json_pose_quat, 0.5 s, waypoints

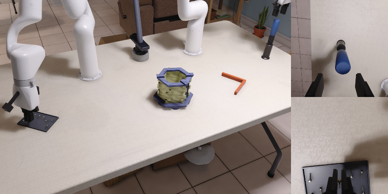R 340 -664 817, 14 -16 -98, -76 -65 -1, 6. L 305 697 1045, 0 0 -100, 10 -99 0, 56. Camera 1307 -567 1572, -72 33 -62, 42 91 0
{"right": {"position": [0.340, -0.664, 0.817], "rotation": [0.043, 0.903, -0.415, 0.099], "gripper": 0.006}, "left": {"position": [0.305, 0.697, 1.045], "rotation": [0.001, -0.999, -0.051, 0.000], "gripper": 0.056}}

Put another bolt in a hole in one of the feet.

{"right": {"position": [0.435, -0.547, 0.929], "rotation": [0.054, 0.895, -0.427, 0.118], "gripper": 0.000}}
